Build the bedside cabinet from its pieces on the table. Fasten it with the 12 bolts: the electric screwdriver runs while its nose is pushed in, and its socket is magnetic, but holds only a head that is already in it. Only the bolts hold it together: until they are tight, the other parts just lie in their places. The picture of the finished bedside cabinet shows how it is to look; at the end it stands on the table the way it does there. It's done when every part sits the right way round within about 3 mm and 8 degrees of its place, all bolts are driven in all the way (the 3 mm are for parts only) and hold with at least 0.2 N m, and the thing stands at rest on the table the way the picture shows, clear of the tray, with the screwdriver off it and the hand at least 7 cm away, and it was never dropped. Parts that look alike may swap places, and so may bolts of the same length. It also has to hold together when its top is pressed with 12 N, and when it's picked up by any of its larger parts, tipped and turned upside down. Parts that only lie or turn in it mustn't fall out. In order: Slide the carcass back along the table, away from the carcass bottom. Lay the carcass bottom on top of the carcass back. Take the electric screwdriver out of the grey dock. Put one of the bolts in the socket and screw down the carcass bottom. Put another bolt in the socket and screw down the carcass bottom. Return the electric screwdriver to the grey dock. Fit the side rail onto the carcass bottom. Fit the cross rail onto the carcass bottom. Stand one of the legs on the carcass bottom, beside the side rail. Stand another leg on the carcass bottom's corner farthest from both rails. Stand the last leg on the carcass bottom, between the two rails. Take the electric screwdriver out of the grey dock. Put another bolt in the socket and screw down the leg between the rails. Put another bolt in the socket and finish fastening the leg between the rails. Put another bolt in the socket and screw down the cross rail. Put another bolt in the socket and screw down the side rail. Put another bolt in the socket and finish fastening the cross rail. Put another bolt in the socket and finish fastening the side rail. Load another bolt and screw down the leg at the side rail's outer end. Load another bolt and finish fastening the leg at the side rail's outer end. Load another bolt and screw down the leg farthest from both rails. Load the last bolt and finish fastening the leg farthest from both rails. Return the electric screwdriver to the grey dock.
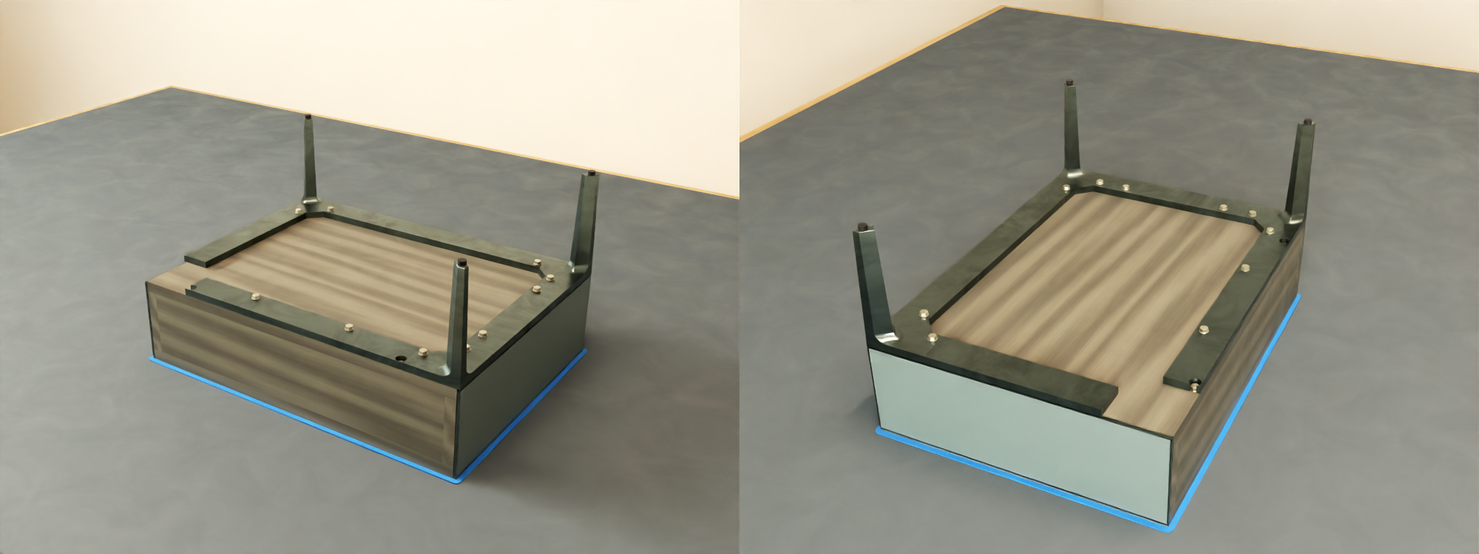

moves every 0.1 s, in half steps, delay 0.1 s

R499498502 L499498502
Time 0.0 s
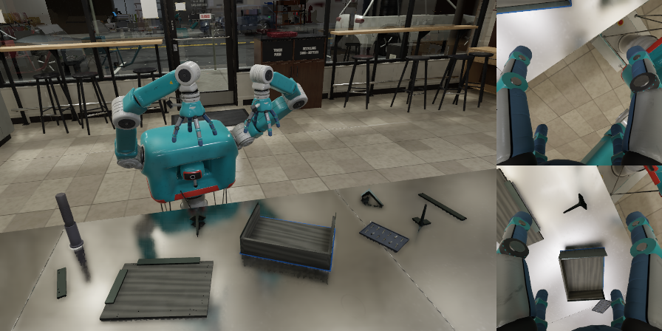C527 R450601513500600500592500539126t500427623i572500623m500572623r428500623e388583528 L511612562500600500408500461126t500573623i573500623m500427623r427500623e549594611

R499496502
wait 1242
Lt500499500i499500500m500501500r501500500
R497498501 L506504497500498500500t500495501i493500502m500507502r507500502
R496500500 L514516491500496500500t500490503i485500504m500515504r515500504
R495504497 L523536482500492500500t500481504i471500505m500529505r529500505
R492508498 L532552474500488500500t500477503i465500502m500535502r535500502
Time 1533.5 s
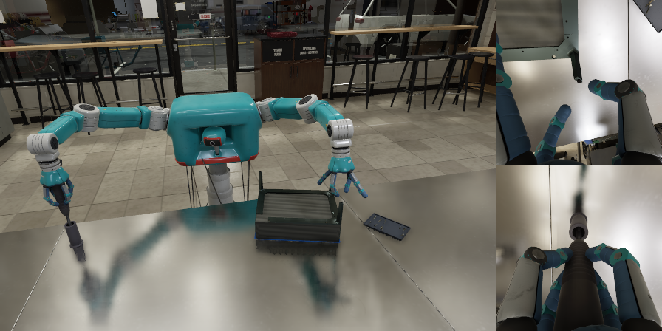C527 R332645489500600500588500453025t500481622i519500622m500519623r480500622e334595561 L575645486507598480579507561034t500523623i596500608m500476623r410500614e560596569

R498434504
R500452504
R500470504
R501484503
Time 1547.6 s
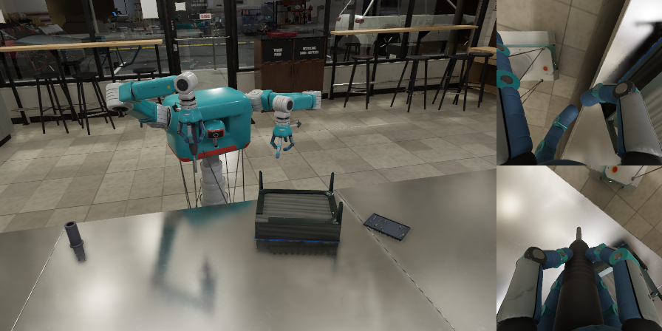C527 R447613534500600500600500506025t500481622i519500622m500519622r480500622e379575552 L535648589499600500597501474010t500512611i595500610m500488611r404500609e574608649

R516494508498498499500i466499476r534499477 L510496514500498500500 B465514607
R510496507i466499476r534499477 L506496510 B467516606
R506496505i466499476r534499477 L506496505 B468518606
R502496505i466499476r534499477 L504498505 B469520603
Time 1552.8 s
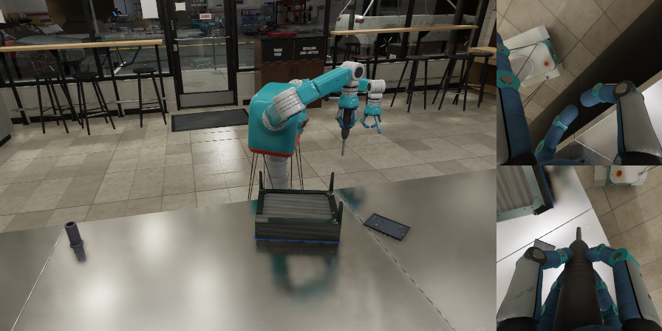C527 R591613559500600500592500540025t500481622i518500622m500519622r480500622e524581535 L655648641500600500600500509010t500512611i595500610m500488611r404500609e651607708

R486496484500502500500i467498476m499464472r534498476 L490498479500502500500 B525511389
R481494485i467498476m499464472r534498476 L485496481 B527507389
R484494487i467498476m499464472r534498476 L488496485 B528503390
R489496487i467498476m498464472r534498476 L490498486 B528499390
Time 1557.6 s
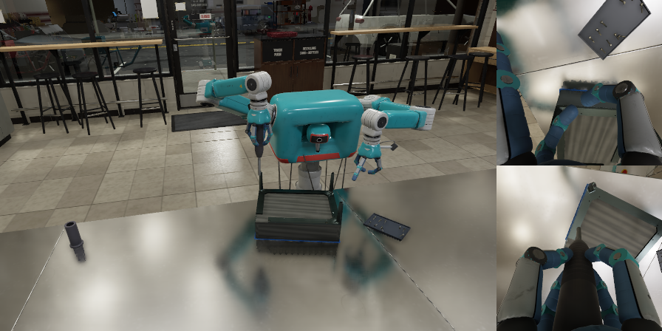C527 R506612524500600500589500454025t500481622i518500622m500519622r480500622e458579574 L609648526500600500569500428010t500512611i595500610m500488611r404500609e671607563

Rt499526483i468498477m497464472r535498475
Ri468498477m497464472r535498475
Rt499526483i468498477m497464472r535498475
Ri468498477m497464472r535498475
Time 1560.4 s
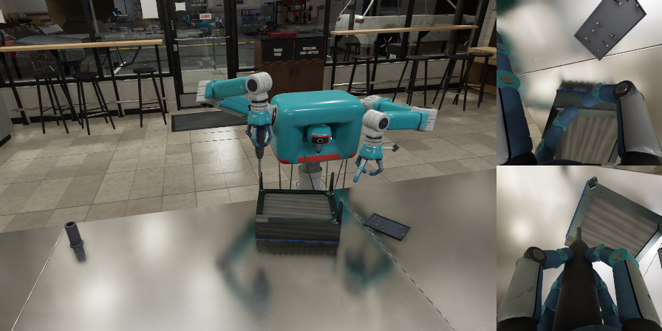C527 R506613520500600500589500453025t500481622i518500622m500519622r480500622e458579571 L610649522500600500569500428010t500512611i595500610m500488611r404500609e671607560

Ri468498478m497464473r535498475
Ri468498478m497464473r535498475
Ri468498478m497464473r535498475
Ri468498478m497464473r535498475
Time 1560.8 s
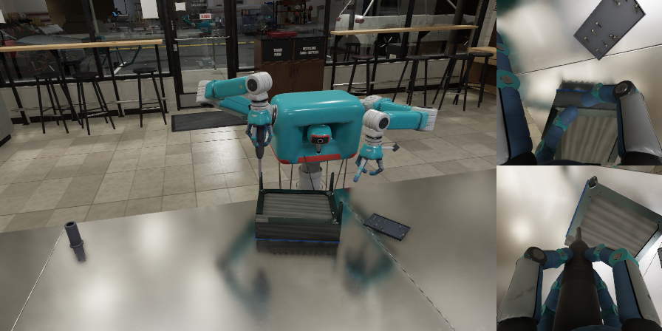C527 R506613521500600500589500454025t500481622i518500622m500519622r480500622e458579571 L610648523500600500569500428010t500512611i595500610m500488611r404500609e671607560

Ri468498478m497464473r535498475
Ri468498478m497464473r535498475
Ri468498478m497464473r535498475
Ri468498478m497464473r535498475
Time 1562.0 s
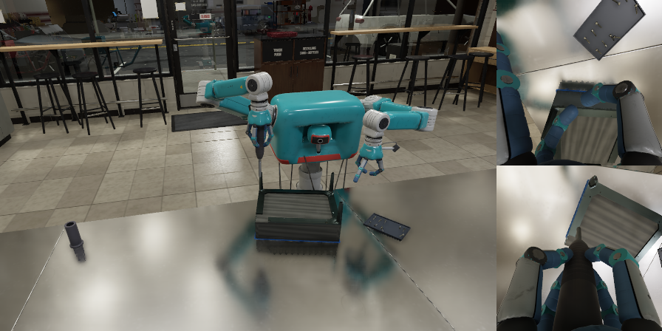C527 R506612521500600500589500454025t500481622i518500622m500519622r480500622e458579571 L610648523500600500569500428010t500512611i595500610m500488611r404500609e671607560

Rt499526483i468498478m497464472r535498474
Rt499526483i468498478m497464472r535498474
Rt499526483i468498478m497464472r535498474
Rt499526483i468498478m497464472r535498474
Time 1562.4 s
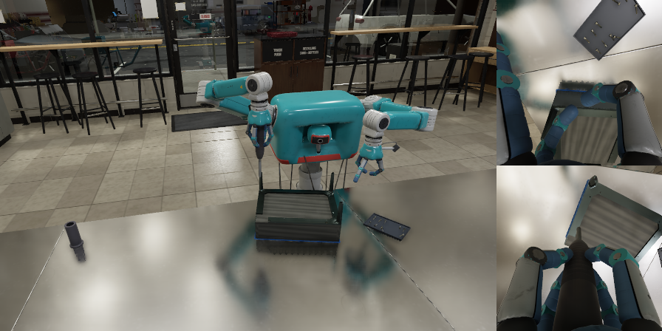C527 R506612521500600500589500454025t500481622i518500622m500519622r480500622e458579571 L610648523500600500569500428010t500512611i595500610m500488611r404500609e671607560

Rt499526483i468498478m497464472r535498474
Rt499526483i468498478m497464472r535498474
Rt499526483i469498478m497464472r535498474
Rt499526483i469498478m497464472r535498474
Rt499526483i469498478m497464472r535498474
Rt499526483i469498478m497464472r535498474
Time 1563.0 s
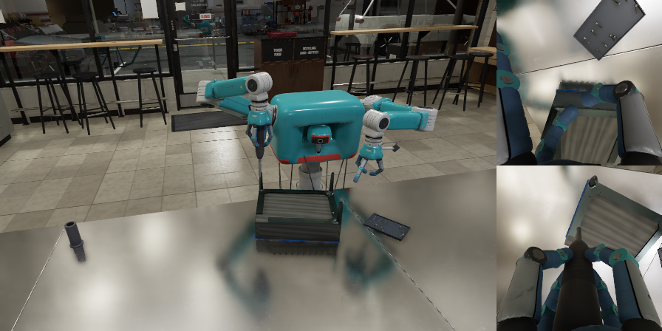C527 R506612521500600500589500454025t500481622i518500622m500519622r480500622e458579571 L610648523500600500569500428010t500512611i595500610m500488611r404500609e671607560

Rt499526483i469498478m497464472r535498474
Rt499526483i469498478m497464472r535498474
Rt499526483i469498478m496464472r535498474
Rt499526483i469498478m496464472r535498474
Rt499526483i469498478m496464472r535498474
Rt499526483i469498478m496464472r535498474
Rt499526483i469498478m496464472r535498474
Rt499526483i469498478m496464472r535498474
Rt499526483i469498478m496464472r535498474
Ri469498479m496464473r535498474
Ri469498479m496464473r536498474
Ri469498479m496464473r536498474
Ri469498479m496464473r536498474
Ri469498479m496464473r535498474
Ri469498479m496464473r535498474
Ri469498479m496464473r536498474
Ri469498479m496464473r536498474
Ri469498479m496464473r536498474
Ri469498479m496464473r536498474
Ri469498479m496464473r536498474
Rt499526484i469498479m496464473r536498474
Rt499526484i469498479m496464473r536498474
Ri469498479m496464473r536498474
Ri469498479m496464473r536498474
Ri469498479m496464473r536498474
Ri469498479m496464473r536498474
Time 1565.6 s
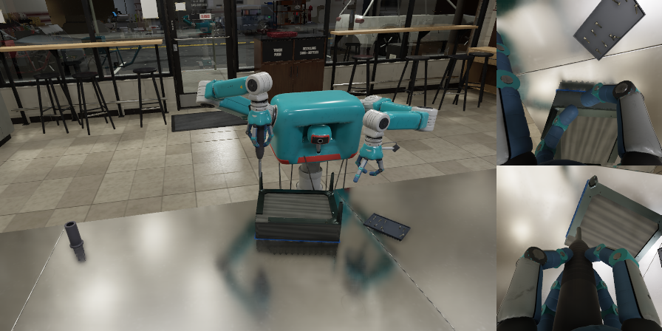C527 R506612521500600500589500454025t500481622i518500622m500519622r480500622e458579571 L610648523500600500569500428010t500512611i595500610m500488611r404500609e671607560

Ri469498479m496464473r536498474 L502506501
Ri469498479m496464473r536498474 L504516502
Ri469498479m496464473r536498474 L508536497500498500500
Ri469498479m496464473r536498474 L509554491
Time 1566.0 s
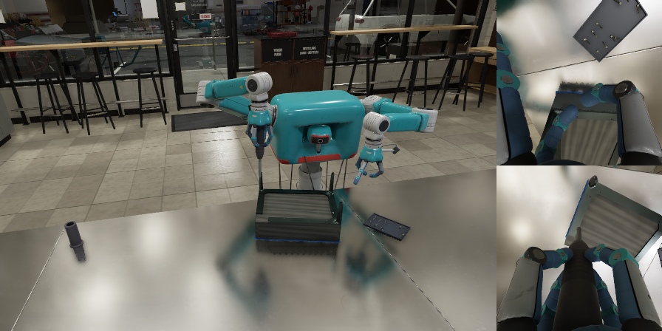C527 R506613521500600500589500454025t500481622i518500622m500519622r480500622e458579571 L610651523500600500570500428010t500512611i595500610m500488611r404500609e672608560

Rt499526483i469498479m496464472r536498473 L509570487500498500500
Rt499526483i469498479m496464472r536498473 L513582484500496500500
Rt499526483i469498479m496464472r536498473 L515580485
Ri469498479m496464473r536498474 L513572489500498500500
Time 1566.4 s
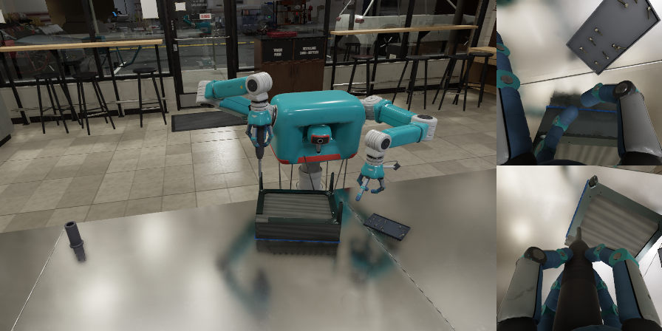C527 R506613521500600500589500454025t500481622i518500622m500519622r480500622e458579571 L613670519500600501571500430010t500512611i595500610m500488611r404500609e673619560

Rt499526483i469498479m496464472r536498473 L508554493
Rt499526483i469498479m496464472r536498473 L505534498497498501500
Rt499526483i469498479m496464472r536498473 L504516502
Rt499526483i469498479m496464472r536498473
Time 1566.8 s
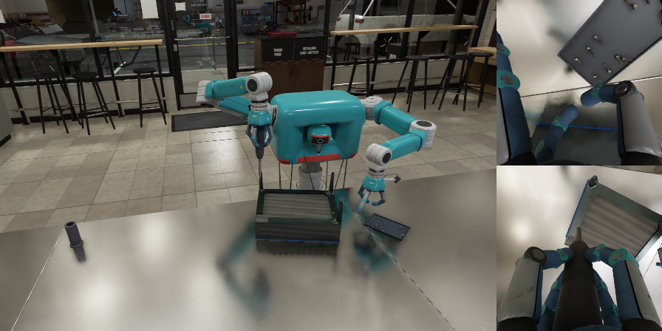C527 R506612521500600500589500454025t500481622i518500622m500519622r480500622e458579571 L615680518500600500572500431010t500512611i595500610m500488611r404500609e674624561

Rt499526483i469498479m496464472r536498473
Rt499526483i469498479m496464472r536498473
Rt499526483i469498479m496464472r536498473
Rt499526483i469498479m496465472r536498473
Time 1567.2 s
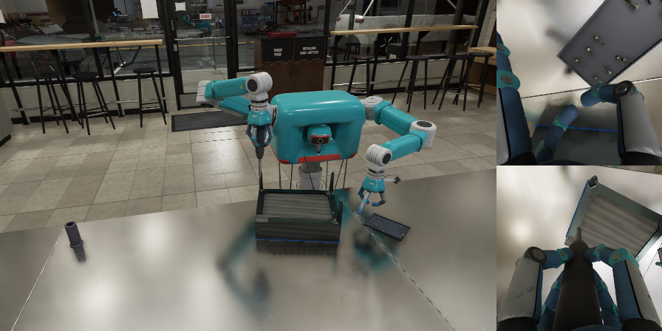C527 R506612521500600500589500454025t500481622i518500622m500519622r480500622e458579571 L615680518500600500572500431010t500512611i595500610m500488611r404500609e674624561

Rt499526483i469498479m496465472r536498473
Rt499526483i469498479m496465472r536498473
Rt499526483i469498479m496465473r536498473
Rt499526483i469498479m496465473r536498473
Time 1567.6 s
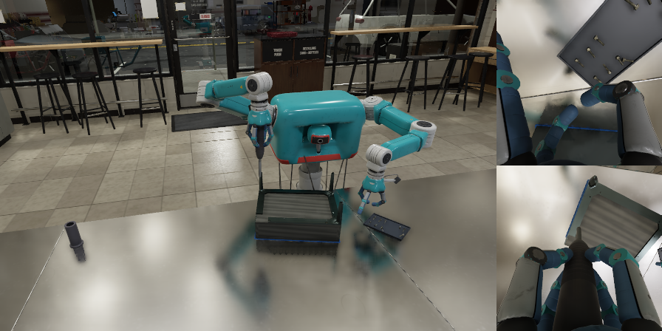C527 R506612521500600500589500454025t500481622i518500622m500519622r480500622e458579571 L615680518500600500572500431010t500512611i595500610m500488611r404500609e674624561

Rt499526483i469498479m496465473r536498473
Rt499526483i469498479m496465473r536498473
Rt499526483i469498479m496465473r536498473
Rt499526483i469498479m496465473r536498473
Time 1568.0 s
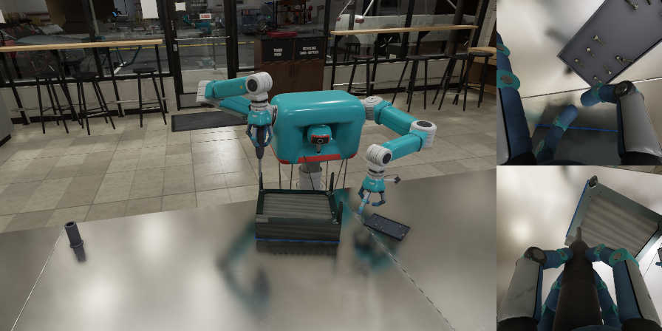C527 R506612521500600500589500454025t500481622i518500622m500519622r480500622e458579571 L615680518500600500572500431010t500512611i595500610m500488611r404500609e674624561

Rt499526483i469498479m496465473r536498473
Rt499526483i469498479m496465473r536498473
Rt499526483i469498479m496465473r536498473
Rt499526483i469498479m496465473r536498473
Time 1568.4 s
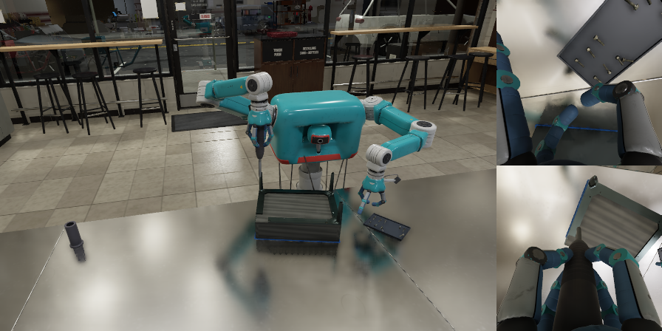C527 R506612521500600500589500454025t500481622i518500622m500519622r480500622e458579571 L615680518500600500572500431010t500512611i595500610m500488611r404500609e674624561

Rt499526483i469498479m496465473r536498473
Rt499526483i469498479m496465473r536498473
Rt499526483i469498479m496465473r536498473
Rt499526483i469498479m496465473r536498473
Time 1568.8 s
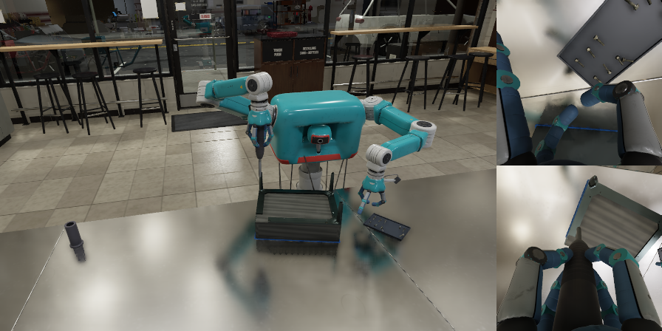C527 R506612521500600500589500454025t500481622i518500622m500519622r480500622e458579571 L615680518500600500572500431010t500512611i595500610m500488611r404500609e674624561

Rt499526483i469498479m496465473r536498473
Rt499526483i469498479m496465473r536498473
Rt499526483i469498479m496465473r536498473
Rt499526483i469498479m496465473r536498473
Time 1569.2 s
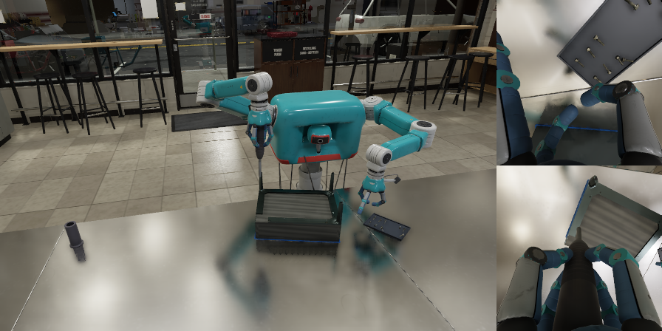C527 R506612521500600500589500454025t500481622i518500622m500519622r480500622e458579571 L615680518500600500572500431010t500512611i595500610m500488611r404500609e674624561

Rt499526483i469498479m496465473r536498473
Rt499526483i469498479m496465473r536498473
Rt499526483i469498479m496465473r536498473
Rt499526483i469498479m496465473r536498473
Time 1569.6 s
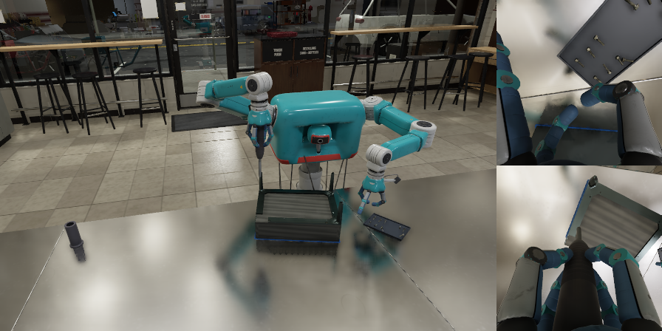C527 R506612521500600500589500454025t500481622i518500622m500519622r480500622e458579571 L615680518500600500572500431010t500512611i595500610m500488611r404500609e674624561

Rt499526483i469498479m496465473r536498473
Rt499526483i469498479m496465473r536498473
Rt499526483i469498479m496465473r536498473
Rt499526483i469498479m496465473r536498473
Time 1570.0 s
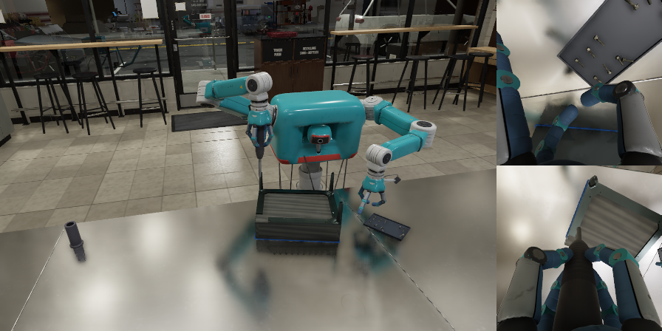C527 R506612521500600500589500454025t500481622i518500622m500519622r480500622e458579571 L615680518500600500572500431010t500512611i595500610m500488611r404500609e674624561

Rt499526483i469498480m496465473r536498473
Rt499526483i469498480m496465473r536498473
Rt499526483i469498479m496465473r536498473
Rt499526483i469498479m496465473r536498473
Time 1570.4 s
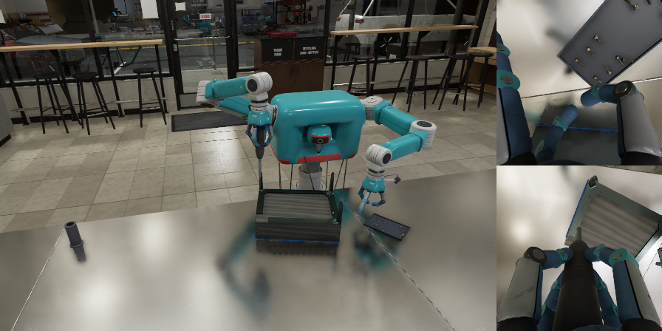C527 R506612521500600500589500454025t500481622i518500622m500519622r481500622e458579571 L615680518500600500572500431010t500512611i595500610m500488611r404500609e674624561

Rt499526483i469498479m496465473r536498473
Rt499526483i469498479m496465473r536498473
Rt499526483i469498479m496465473r536498473
Rt499526483i469498479m496465473r536498472
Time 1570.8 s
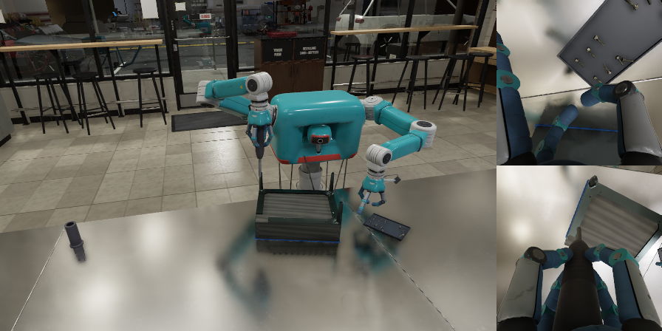C527 R506612521500600500589500454025t500481622i518500622m500519622r481500622e458579571 L615680518500600500572500431010t500512611i595500610m500488611r404500609e674624561

Rt499526483i469498479m496465473r536498472 L500504500
Rt499526483i469498479m496465473r536498472 L498514499
Rt499526483i469498479m496465473r536498472 L498532499
Rt499526483i469498479m496465473r536498472 L499546497
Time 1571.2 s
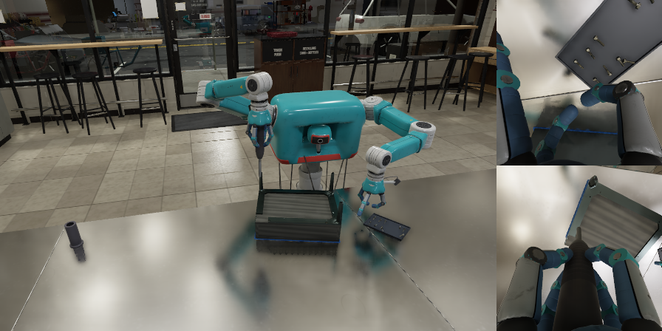C527 R506612521500600500589500454025t500481622i518500622m500519622r481500622e458579571 L615684517500600500572500431010t500512611i595500610m500488611r404500609e673626561

Rt499526483i469498479m496465473r536498472 L498552499500498500500
Rt499526483i469498479m496465473r536498472 L497548501
Rt499526483i469498479m496465473r536498472 L496536503
Rt499526483i469498479m496465473r536498472 L498522504
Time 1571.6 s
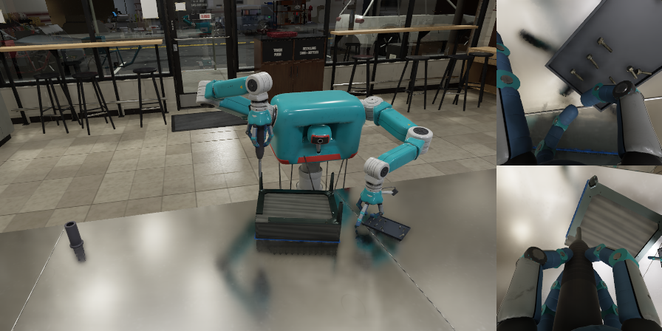C527 R506613521500600500589500454025t500481622i518500622m500519622r481500622e458579571 L614694517500600500573500431010t500512611i595500610m500488611r404500609e671631561

Rt499526483i469498479m496465473r536498472 L499510502
Rt499526483i469498479m496465473r536498472
Rt499526483i469498479m496465473r536498472
Rt499526483i469498479m496465473r536498472
Rt499526483i469498479m496465473r536498472
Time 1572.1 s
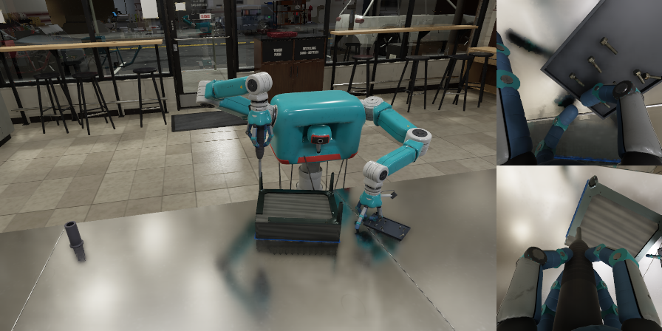C527 R506612521500600500589500454025t500481622i518500622m500519622r481500622e458579571 L614696517500600500573500431010t500512611i595500610m500488611r404500609e671632561

Rt499526483i469498479m496465473r536498472
Rt499526483i469498479m496465473r536498472
Rt499526483i469498479m495465473r536498472
Rt499526483i469498479m495465473r536498472
Rt499526483i469498479m495465473r536498472 L499498502
Rt499526483i469498479m495465473r536498472 L499500502
Rt499526483i469498479m495465473r536498472 L499502502
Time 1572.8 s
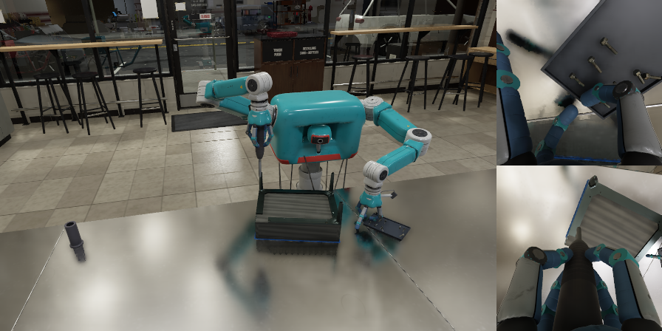C527 R506612521500600500589500454025t500481622i518500622m500519622r481500622e458579571 L614696517500600500573500431010t500512611i595500610m500488611r404500609e671632561

Rt499526483i469498479m495465473r536498472 L499502502
Rt499526483i469498479m495465473r536498472 L501502503
Rt499526483i469498479m495465473r536498472 L502502501
Rt499526483i469498479m495465473r536498472 L502502501
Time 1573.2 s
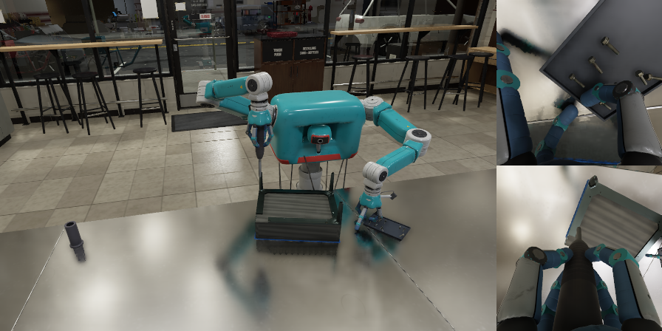C527 R506612521500600500589500454025t500481622i518500622m500519622r481500622e458579571 L614697517500600500573500431010t500511611i595500610m500488611r404500609e671633561

Rt499526483i469498479m495465473r536498472 L499502502
Rt499526483i469498479m495465473r536498472 L499504502t500501501
Rt499526483i469498479m495465473r536498472 L499496502
Rt499526483i469498479m495465473r536498472 L499496502t500502502
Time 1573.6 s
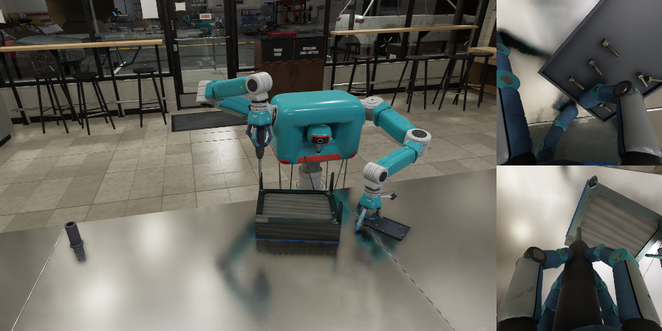C527 R506613521500600500589500454025t500481622i518500622m500519622r481500622e458579571 L614698516500600500573500431009t500510609i595500610m500488611r404500609e671633561

Rt499526483i469498479m495465473r536498472 Lt500502502
Rt499526483i469498479m495465473r536498472 Lt500502502
Rt499526483i469498479m495465473r536498472
Rt499526483i469498479m495465473r536498472
Rt499526483i469498479m495465473r536498472
Rt499526483i469498479m495465473r536498472 Lt500503503
Rt499526483i469498479m495465473r536498472
Rt499526483i470498479m495465473r536498472
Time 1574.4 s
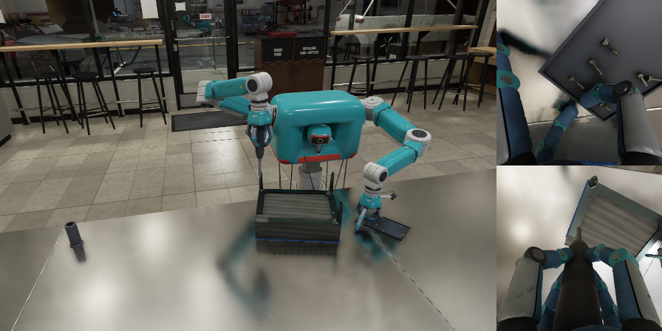C527 R506613521500600500589500454025t500481622i518500622m500519622r481500622e458579571 L614697517500600500573500431010t500511611i595500610m500488611r404500609e671633561

Rt499526483i470498479m495465473r536498472
Rt499526483i470498479m495465473r536498472
Rt499526483i470498479m495465473r536498472
Rt499526483i470498479m495465473r537498472 Lt500503503
Rt499526483i470498479m495465473r537498472
Rt499526483i470498479m495465473r537498472 L500500500
Rt499526483i470498479m495465473r536498472 L497500501502500501500
Rt499526484i470498480m495465474r536498473 L496500503
Rt499526483i470498479m495465473r536498472 L495500506
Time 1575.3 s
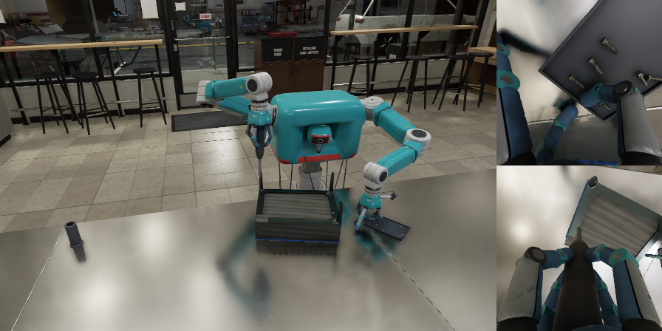C527 R506613521500600500589500454025t500481622i518500622m500519622r481500622e458579571 L614697516500600501573501431010t500512611i595500610m500488611r404500609e670633561

Rt499526483i470498479m495465473r536498472 L490500511500502500500t500503503
Rt499526483i470498479m495465473r536498472 L485500515
Rt499526483i470498479m495465473r536498472 L484502519
Rt499526483i470498479m495465473r536498472 L479504523502504501500
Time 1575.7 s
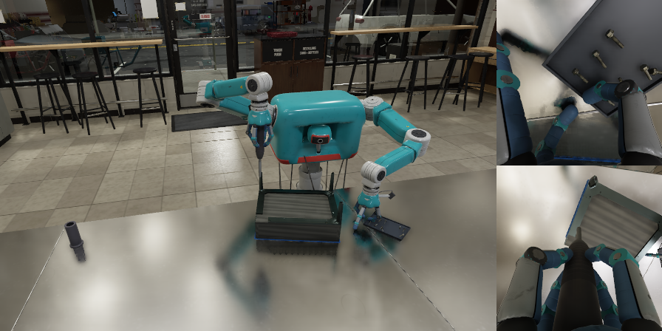C527 R506613521500600500589500454025t500481622i518500622m500519622r481500622e458579571 L612697518500600500573500431015t500516613i595500610m500488611r404500609e670633561

Rt499526483i470498479m495465473r536498472 L475506526t500497500
Rt499526483i470498479m495465473r536498472 L472508528t500493498
Rt499526483i470498479m495465473r536498472 L471510530504504502500t500489497
Rt499526483i470498479m495465473r536498472 L471512530t500486495
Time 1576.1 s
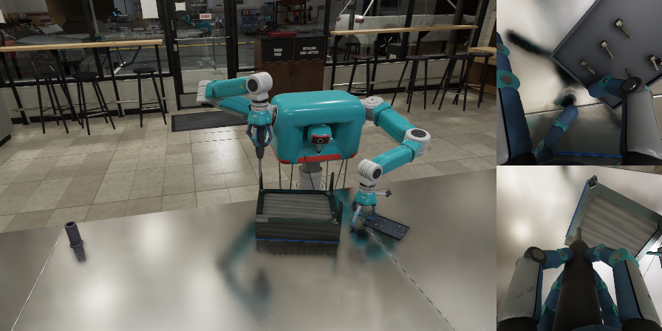C527 R506612521500600500589500454025t500481622i518500622m500519622r481500622e458579571 L609696520501600499572499430020t500521615i595500610m500488611r404500609e669633560

Rt499526483i470498479m495465473r536498472 L475512526t500485495
Rt499526483i470498479m495465473r536498472 L481510519t500487495
Rt499526483i470498479m495465473r536498472 L488506514t500490496
Rt499526483i470498479m495465473r536498472 L489504512t500493497
